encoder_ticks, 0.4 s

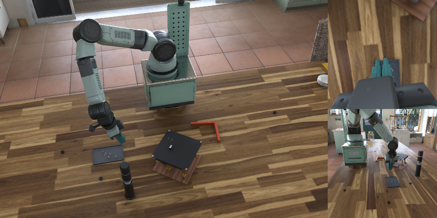R joints 81 60 44 113 -41 42 -107, 295 -280 88, -2 31 -95, 100 9 1, 6. Camera 1272 -223 1213, -71 11 -70, 18 98 -3
2964,2729,2547,3329,1577,2522,826,6

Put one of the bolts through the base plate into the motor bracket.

3010,2751,2680,3313,1772,2644,817,0
